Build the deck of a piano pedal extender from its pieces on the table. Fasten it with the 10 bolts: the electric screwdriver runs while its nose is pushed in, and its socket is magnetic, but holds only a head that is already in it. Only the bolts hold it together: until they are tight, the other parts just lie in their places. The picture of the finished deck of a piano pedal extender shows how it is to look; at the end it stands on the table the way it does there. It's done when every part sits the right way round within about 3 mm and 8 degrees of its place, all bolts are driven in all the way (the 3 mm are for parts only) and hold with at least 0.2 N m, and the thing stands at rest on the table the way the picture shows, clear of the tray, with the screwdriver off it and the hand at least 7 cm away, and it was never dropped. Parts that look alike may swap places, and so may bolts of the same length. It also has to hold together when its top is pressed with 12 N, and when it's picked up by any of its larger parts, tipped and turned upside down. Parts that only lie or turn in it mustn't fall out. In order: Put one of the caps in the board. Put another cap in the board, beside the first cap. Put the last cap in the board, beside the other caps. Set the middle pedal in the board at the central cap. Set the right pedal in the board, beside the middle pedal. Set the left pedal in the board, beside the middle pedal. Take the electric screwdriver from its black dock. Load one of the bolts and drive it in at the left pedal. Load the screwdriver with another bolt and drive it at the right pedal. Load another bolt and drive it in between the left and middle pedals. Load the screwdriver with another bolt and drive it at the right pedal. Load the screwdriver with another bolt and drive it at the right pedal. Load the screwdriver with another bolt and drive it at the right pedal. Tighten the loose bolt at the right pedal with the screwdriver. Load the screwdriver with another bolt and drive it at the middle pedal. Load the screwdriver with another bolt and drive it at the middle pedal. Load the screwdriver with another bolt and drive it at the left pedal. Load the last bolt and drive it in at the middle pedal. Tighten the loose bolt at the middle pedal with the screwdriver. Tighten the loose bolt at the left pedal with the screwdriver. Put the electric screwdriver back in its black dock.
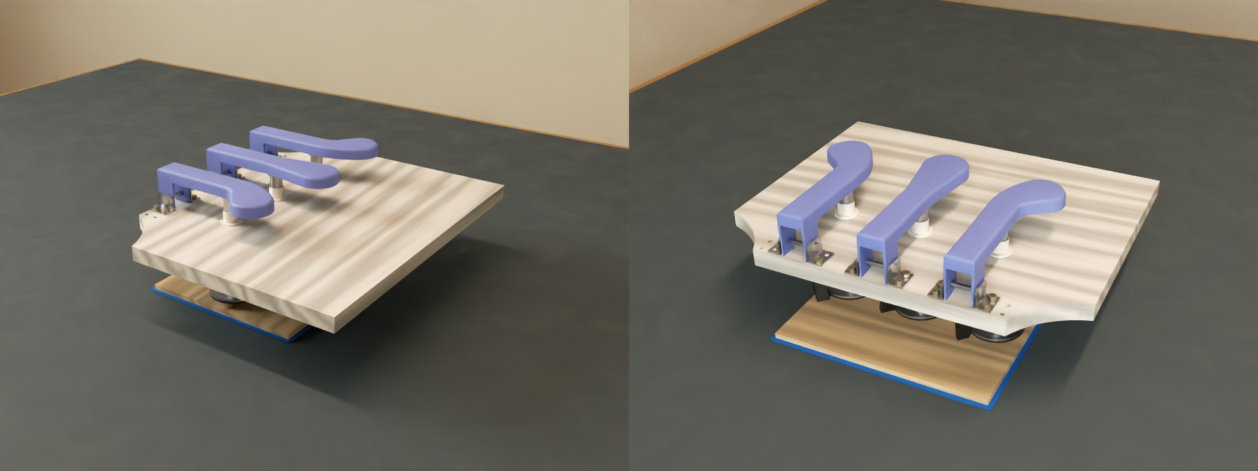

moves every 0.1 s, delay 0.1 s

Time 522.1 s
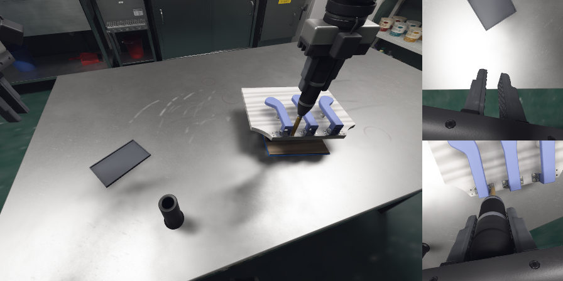C548 R557559341500600500600500504037e606515290 L406561320500600500508500400016e378533259 E496548

R500498500
R500499500
R500502500
R500504500
R500505501
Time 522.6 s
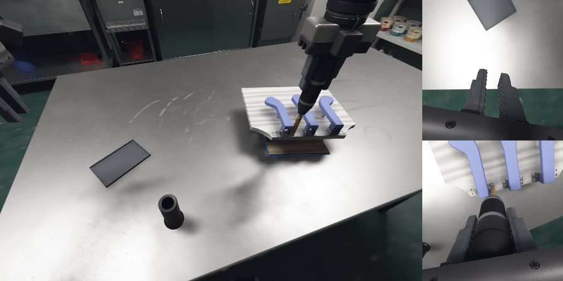C548 R557559341500600500600500504037e606515290 L406561320500600500508500400016e378533259 E496548

R500505500
R501505500
hold
hold
hold
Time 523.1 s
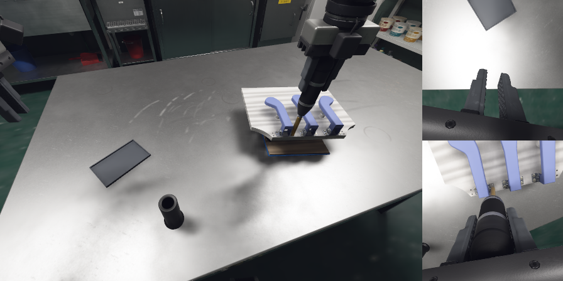C548 R557560342500600500600500505037e606515290 L406561320500600500508500400016e378533259 E496548

hold
hold
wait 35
R502502499500500501500
R506499497502500504500
R512499494504500509500
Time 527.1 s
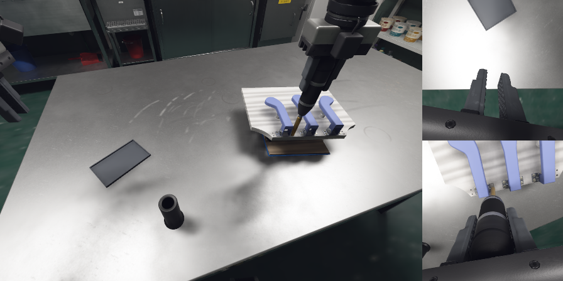C548 R558559341499600500600501504037e607515289 L406561320500600500508500400016e378533259 E496548

R518501491507500514500
R521503489508500516500
R521504489508500516500
R519505490507500514500
R515504492506500511500
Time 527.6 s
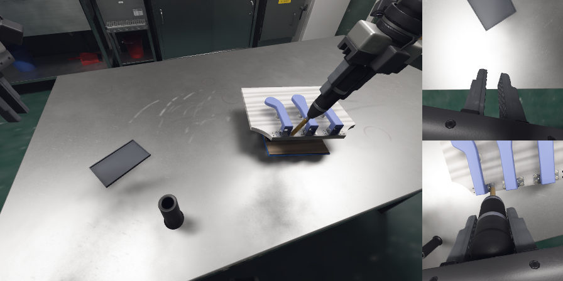C548 R567560336472595514596527506037e621522272 L406561320500600500508500400016e378533259 E496548

R509497494503500506500
R504486497500500500500
R498474501496500494500
R491466504494500489500
R484465506493500486500e477474535
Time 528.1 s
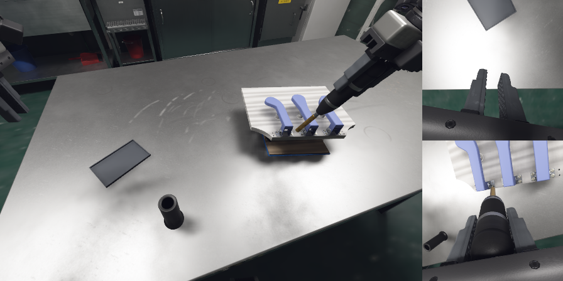C548 R570554335470594514595529506037e624523266 L406561320500600500508500400016e378533259 E496548

R479466505493499485500
R471474501494498487500
R462486496495496489500
R456496490496494490500
R451499486497493492500
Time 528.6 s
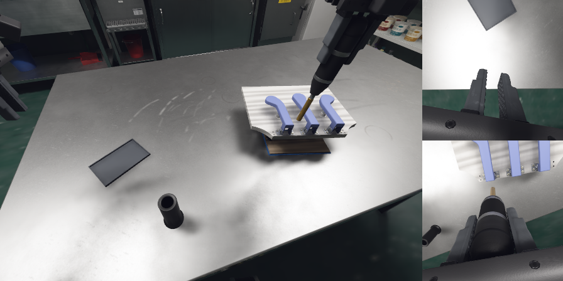C548 R555541335494600503599506509037e609510284 L406560320500600500508500400016e378532259 E496548

R450501482498493495500e472487520
R451503477499492498500
R453503473499492499500
R453502470500491500500
R452501469500491501500e472490511
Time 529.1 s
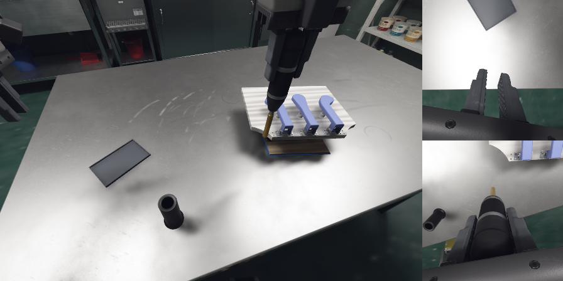C548 R529543323501600500597499523037e594505295 L406561320500600499508499400016e378533259 E496548

R452501469500491501500
R453501469500491500500
R454501469500491500500
R455501468500491500500e462489508
R455501469500491501500
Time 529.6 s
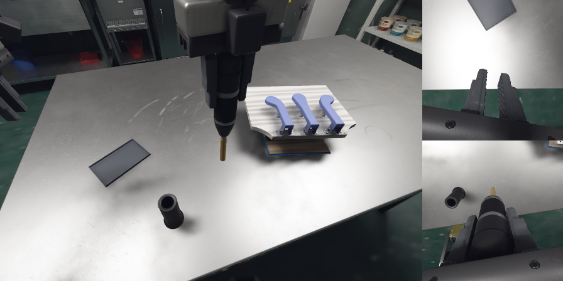C548 R504544307501600500592499539037e577500301 L406561320500600499508499400016e378532259 E496548

R455500470500492501500
R456501471500492500500
R463504476500493500500
R471508481500494501500
R483513489500496501500e483502500
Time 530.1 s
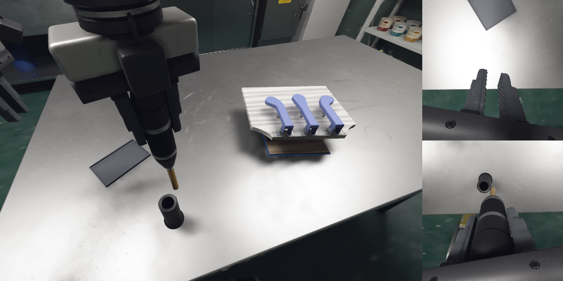C548 R482546292501600501586499552037e555496303 L406561320500600500508499400016e378533259 E496548

R492517496
R499513500
hold
hold
hold
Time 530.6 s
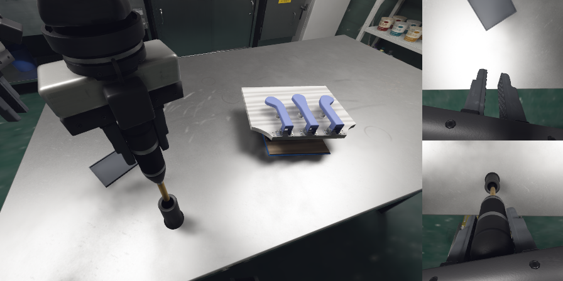C548 R479552290500600501584500554037e550498303 L406561320500600500508500400016e378533259 E496548

R500499500
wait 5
R499502500
R499508501
R499517501
R499526500
R500531500
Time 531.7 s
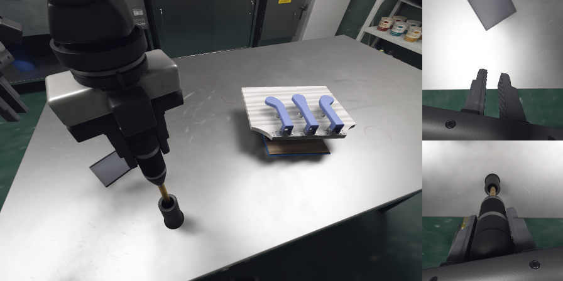C548 R478556291500600501584499554037e549500304 L406561320500600500508500400016e378533259 E496548

R500532500
R500528500e498511503
R501521500
R501512500
hold
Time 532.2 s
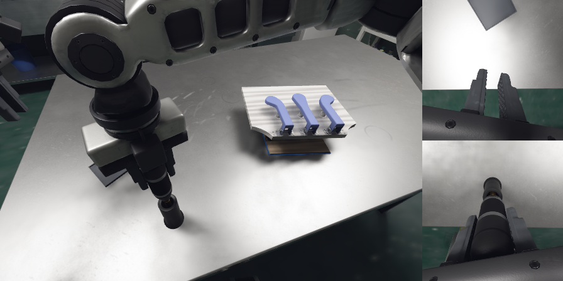C548 R478571291500600501584499554037e548507306 L406561320500600499508499400016e378532259 E496548

hold
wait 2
R500499500
R499501499
R499505499
R499507499
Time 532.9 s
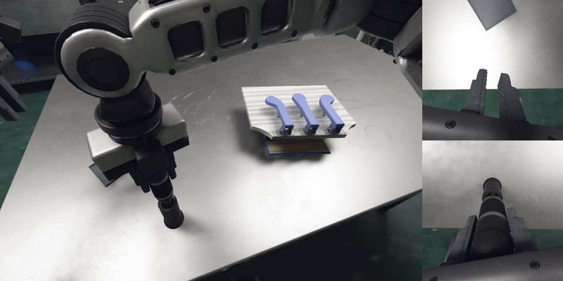C548 R478573290500600501584499554037e548507307 L406561320500600500508500400016e378532259 E496548

R500506499
R500505500
R500505500
R500505500
R501504500
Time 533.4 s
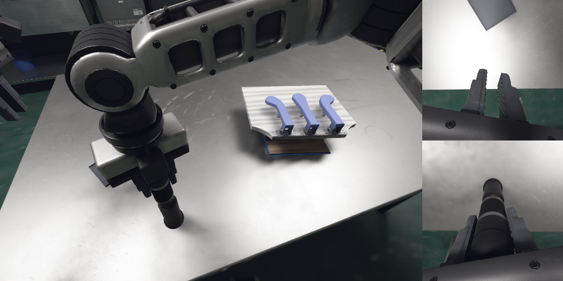C548 R478577290500600501584499554037e547509307 L406561320500600500508499400016e378532259 E496548

hold
hold
hold
hold
Re500518505
hold
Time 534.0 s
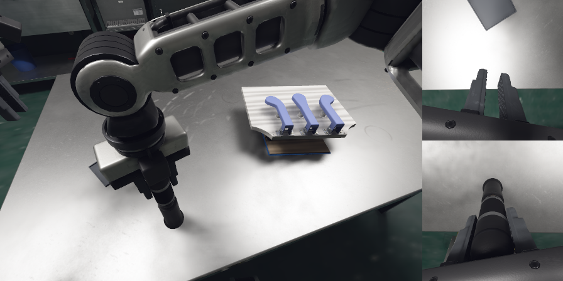C548 R478578290500600501584499554037e547510307 L406561320500600500508500400016e378532259 E496548

R500501500500500500527
hold
hold
R500501500
hold
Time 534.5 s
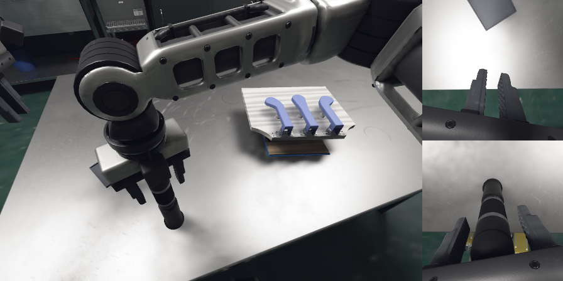C548 R478579290500600501584499554064e547516309 L406562320500600500508499400016e378533259 E496548

hold
R499496500
R499487500
R500476500
R501465500
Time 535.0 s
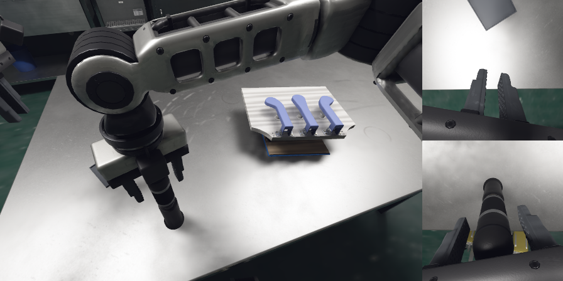C548 R478576290500600501584499554064e547515309 L406562320500600500508500400016e378533259 E496548

R501457499
R501454499
R500458500
R499468500e500482493
R499480499
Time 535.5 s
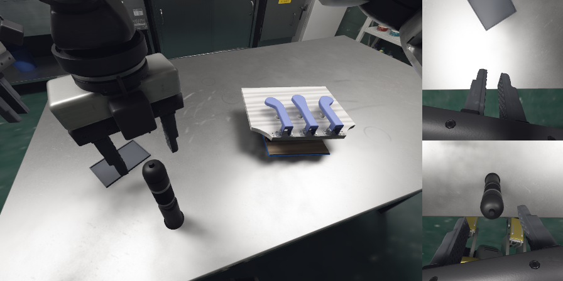C548 R478554290500600501584499554064e549505306 L406562320500600500508500400016e378533259 E496548

hold
hold
hold
hold
R500500500
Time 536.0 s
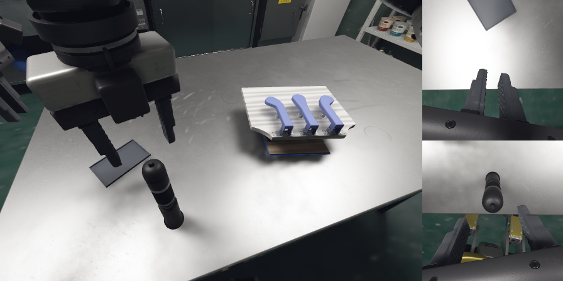C548 R478550290500600501584499554064e548501305 L406561320500600500508500400016e378533259 E496548

hold
hold
hold
hold
hold
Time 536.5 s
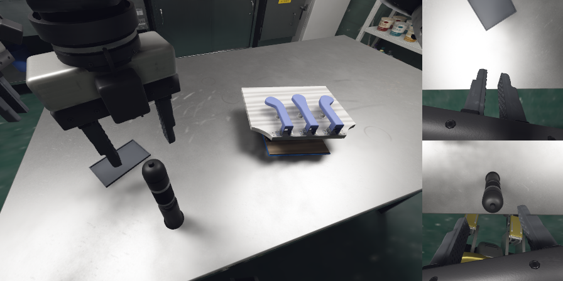C548 R478550290500600501584499554064e548501305 L406561320500600500508500400016e378533259 E496548

done
